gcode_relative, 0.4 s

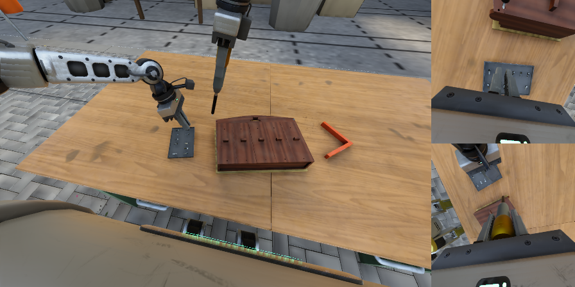R 490 76 1037, 0 15 -99, 100 0 0, 34. L 452 194 830, 0 -35 -94, -99 -14 5, 8. Base. Head 11 55. Camera 111 14 1231, 57 11 -82, 20 -98 0

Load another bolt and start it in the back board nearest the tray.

T1 G91 G1 X8.4 Y4.5 Z-17.9 A-7.3 B-0.1 C0.0 S24.6
T2 G91 G1 X2.1 Y14.8 Z-28.4 A16.9 B0.2 C5.3 S9.1
